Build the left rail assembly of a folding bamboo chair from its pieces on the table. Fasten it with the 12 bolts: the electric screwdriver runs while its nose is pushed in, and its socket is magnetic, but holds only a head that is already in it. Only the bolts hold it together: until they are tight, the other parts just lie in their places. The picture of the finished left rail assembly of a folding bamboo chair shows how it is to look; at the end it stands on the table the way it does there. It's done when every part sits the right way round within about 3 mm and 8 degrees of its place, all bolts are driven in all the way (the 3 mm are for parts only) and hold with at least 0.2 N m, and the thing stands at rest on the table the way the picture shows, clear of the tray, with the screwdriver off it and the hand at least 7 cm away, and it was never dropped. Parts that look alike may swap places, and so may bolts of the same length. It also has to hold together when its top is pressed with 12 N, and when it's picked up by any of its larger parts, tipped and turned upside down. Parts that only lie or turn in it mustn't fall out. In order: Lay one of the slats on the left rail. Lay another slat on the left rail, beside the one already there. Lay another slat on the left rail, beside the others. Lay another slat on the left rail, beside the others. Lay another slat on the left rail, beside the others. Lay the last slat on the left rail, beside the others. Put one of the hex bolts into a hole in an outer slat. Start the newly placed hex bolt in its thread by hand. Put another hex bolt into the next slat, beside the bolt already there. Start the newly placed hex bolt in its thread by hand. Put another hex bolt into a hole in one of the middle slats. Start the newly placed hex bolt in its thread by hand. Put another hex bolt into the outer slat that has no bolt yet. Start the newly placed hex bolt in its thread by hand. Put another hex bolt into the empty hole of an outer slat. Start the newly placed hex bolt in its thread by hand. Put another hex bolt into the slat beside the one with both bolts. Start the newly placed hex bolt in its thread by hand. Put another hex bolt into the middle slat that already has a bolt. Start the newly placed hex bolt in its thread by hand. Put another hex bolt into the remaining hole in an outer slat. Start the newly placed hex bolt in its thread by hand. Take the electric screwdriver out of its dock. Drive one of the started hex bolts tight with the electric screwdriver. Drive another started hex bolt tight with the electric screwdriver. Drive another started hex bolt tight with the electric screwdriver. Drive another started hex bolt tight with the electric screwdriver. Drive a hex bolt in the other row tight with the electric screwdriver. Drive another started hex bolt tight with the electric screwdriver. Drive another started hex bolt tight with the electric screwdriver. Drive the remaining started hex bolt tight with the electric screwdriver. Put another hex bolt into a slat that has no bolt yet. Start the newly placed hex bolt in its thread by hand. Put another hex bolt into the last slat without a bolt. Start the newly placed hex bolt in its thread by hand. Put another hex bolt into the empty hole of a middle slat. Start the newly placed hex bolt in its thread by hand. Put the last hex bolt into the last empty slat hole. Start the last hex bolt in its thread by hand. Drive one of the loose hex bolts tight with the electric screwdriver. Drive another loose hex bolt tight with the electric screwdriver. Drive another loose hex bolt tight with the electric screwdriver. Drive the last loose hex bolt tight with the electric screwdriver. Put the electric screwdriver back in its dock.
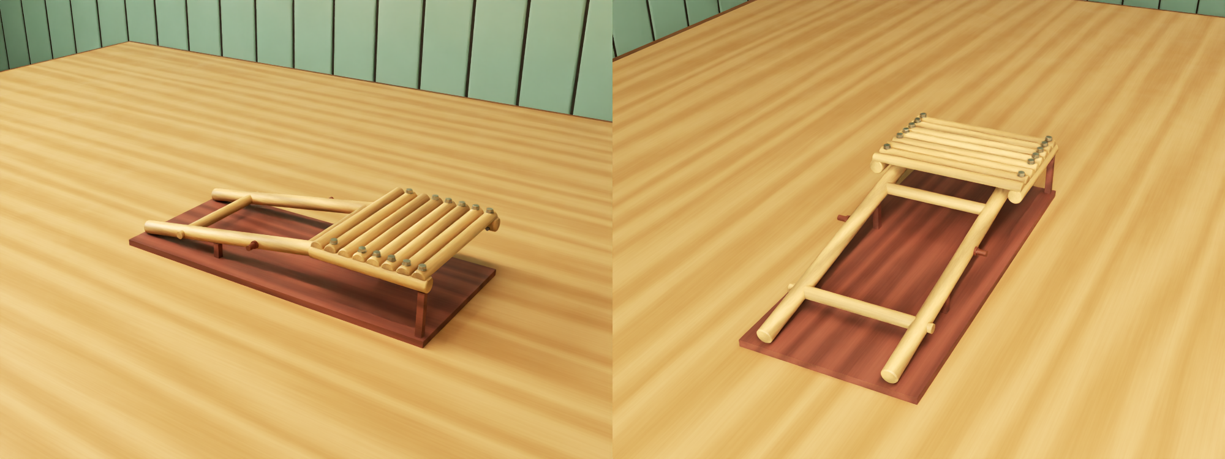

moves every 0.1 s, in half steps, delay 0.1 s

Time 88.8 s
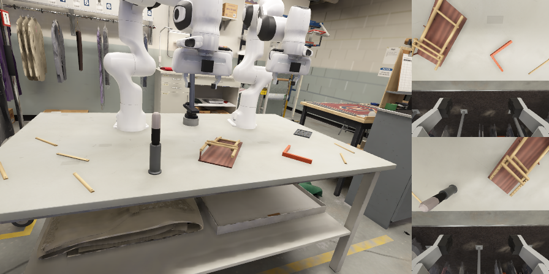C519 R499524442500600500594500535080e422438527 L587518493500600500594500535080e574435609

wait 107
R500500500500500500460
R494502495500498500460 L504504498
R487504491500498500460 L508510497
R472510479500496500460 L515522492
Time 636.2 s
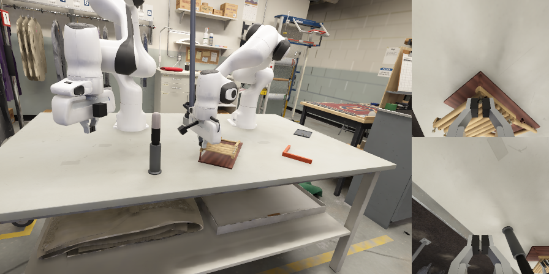C519 R418560410500600501528499596003e406444507 L505584458500600499450501587013e572474538

hold
L500500500
hold
hold
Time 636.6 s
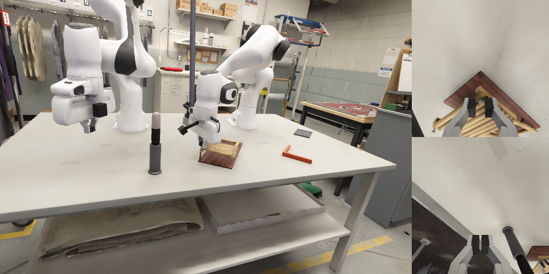C519 R418560410500600501528499596003e406444507 L505584458500600499451501587013e572474538

hold
hold
hold
hold
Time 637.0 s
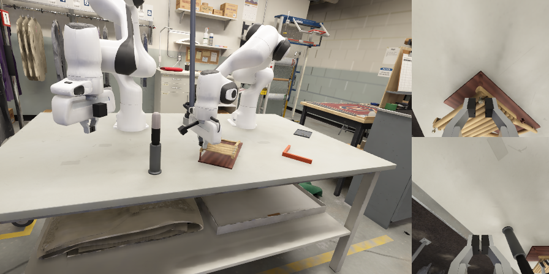C519 R418560410500600501528499596003e406444507 L505584458500600499450501587013e572474538

hold
hold
hold
hold
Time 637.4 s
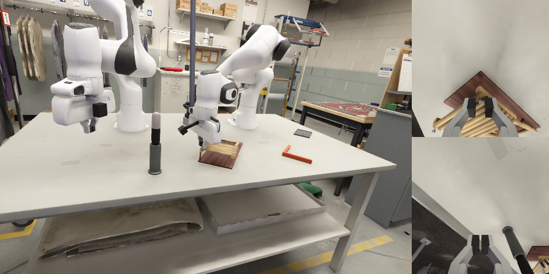C519 R418560410500600501528499596003e406444507 L505584458500600499450501587013e572474538

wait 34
R502500500500500500540
R508496503500496500540 L500498500
R515492506500492500540 L500494500
R529486509500486500540 L500488504500496500500
R543480515500480500500 L499484508500488500497
R558472520500474500500 L498484518502476500508
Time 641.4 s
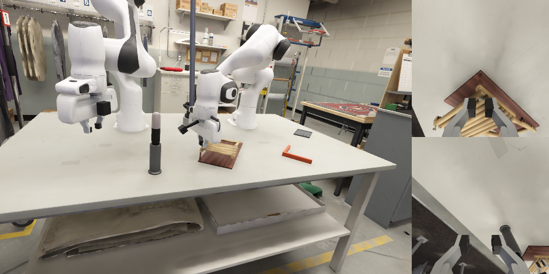C519 R421559411500600501523499597039e407443509 L505583459500600499450501586013e572473538

R568464523500468500500 L497486528502464500500
R576458526500462500500 L497490544502448500497
R582454527500460500500 L496492556502436500500
R583452531500460500500 L498496560502428502500
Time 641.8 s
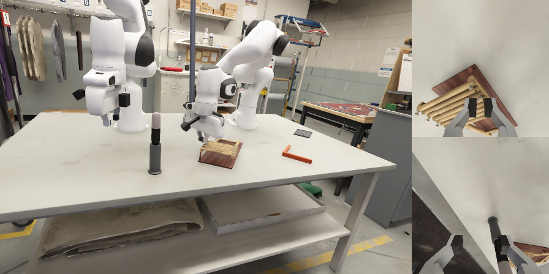C519 R435552416500600501500499600050e411441515 L505580464500600500429500570011e571468542

R581456533500460500500 L500500560502424502500
R577456530500462500500 L508500557502422500497
R571460528502466500500 L510498557502422500500
R562468523502470500500 L517498552502422502506
